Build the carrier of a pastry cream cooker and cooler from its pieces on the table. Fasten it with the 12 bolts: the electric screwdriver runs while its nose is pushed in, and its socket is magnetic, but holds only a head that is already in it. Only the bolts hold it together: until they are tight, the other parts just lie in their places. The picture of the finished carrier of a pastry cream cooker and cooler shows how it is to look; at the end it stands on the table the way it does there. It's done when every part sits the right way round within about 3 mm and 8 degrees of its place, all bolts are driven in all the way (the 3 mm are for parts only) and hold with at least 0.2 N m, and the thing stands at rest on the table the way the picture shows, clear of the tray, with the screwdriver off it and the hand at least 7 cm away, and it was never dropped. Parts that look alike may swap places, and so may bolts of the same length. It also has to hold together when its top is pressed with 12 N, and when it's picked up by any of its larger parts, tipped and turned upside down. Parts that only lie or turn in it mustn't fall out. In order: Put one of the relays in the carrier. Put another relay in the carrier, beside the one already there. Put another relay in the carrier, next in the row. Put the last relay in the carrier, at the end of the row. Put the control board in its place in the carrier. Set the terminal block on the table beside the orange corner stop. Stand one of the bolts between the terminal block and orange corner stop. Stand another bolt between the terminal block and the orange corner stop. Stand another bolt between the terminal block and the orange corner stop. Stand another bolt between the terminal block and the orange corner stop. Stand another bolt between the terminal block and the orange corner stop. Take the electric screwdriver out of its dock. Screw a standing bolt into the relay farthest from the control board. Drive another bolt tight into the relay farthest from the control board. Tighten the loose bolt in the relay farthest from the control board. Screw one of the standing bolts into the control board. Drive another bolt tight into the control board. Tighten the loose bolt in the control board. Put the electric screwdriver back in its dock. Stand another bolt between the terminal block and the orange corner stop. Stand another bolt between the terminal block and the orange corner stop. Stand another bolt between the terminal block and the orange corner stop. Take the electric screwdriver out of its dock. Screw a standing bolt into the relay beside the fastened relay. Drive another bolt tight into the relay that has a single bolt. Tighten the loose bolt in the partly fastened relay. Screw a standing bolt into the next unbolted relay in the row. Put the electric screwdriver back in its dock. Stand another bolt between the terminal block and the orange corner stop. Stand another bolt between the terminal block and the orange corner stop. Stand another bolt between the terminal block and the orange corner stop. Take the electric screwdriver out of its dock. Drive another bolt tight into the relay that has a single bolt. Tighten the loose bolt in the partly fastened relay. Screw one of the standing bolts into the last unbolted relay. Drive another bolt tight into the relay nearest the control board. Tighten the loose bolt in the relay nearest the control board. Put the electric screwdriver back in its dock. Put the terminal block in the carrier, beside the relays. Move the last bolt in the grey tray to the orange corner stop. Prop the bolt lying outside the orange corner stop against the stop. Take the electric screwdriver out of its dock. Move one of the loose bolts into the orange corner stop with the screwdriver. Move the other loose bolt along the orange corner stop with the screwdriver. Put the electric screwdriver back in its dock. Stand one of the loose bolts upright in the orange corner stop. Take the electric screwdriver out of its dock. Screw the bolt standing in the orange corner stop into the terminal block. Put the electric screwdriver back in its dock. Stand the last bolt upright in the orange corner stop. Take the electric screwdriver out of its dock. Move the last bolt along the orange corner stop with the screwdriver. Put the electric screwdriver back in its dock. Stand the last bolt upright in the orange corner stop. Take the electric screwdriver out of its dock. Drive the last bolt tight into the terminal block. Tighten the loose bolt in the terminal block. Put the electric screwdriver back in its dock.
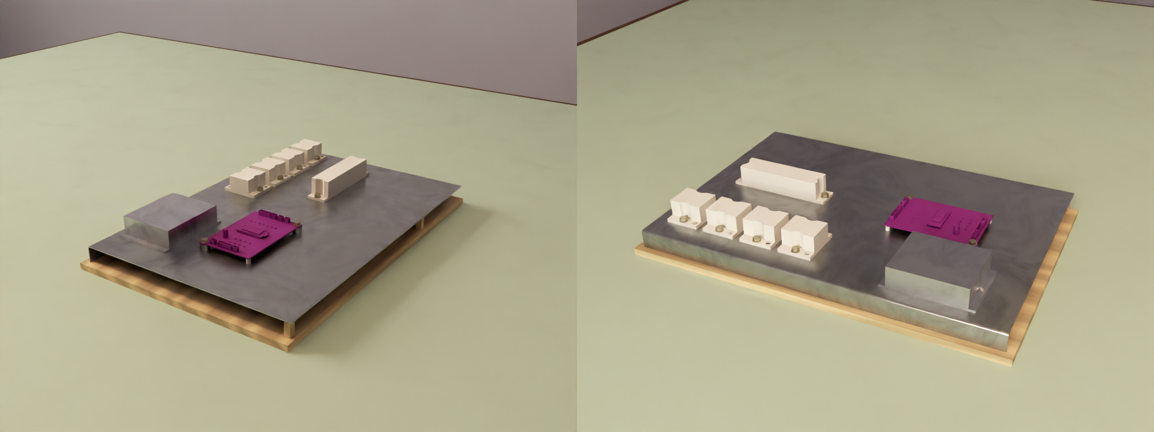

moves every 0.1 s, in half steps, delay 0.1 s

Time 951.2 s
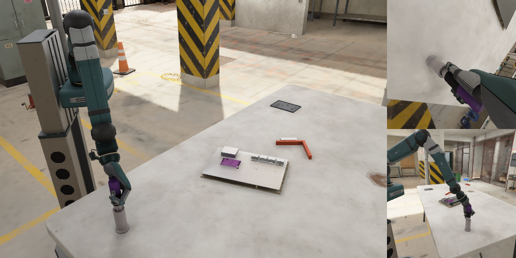C527 R431662443468554422582557506000t571593578i522544584m505540572e408541524

Rt508441532i500548534m500525535
Rt483408539i501572527m500567542
R498500498t444395522i500575507m499581528
Rt437422503
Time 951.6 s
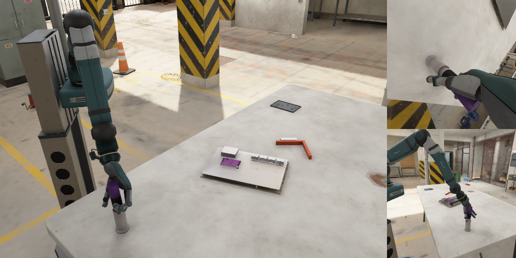C527 R431662443468554422582557506045t574527614i522597618m505577614e408540525

Rt454455489i499520491
Rm500513494
Ri500503498m500508496
Rt499497497
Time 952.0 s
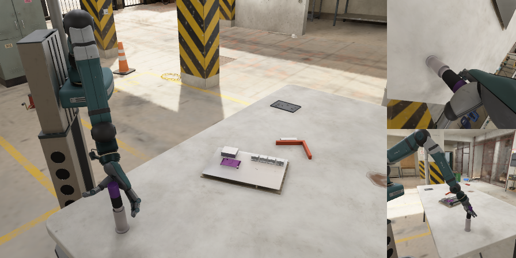C527 R431662443468554422582557506096t517465608i521629608m504626610e408540524

Rt498499498
R500500502
R503494508t497499499
R506488517500498500500t499499499
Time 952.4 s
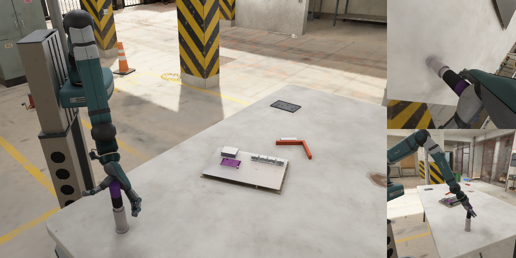C527 R431661444468554422582557506096t515464607i521630607m504630608e408540525

R507486521
R507486521500496500500
R512478530500494502500
R518470541500492500500
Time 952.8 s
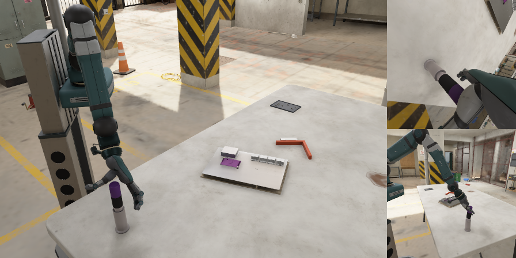C527 R433658449470554421581558509096t515463606i521630607m504630608e408535529

R521466548500492500500
R519466549500492500500
R517466547502494500500
R517466547502494500500
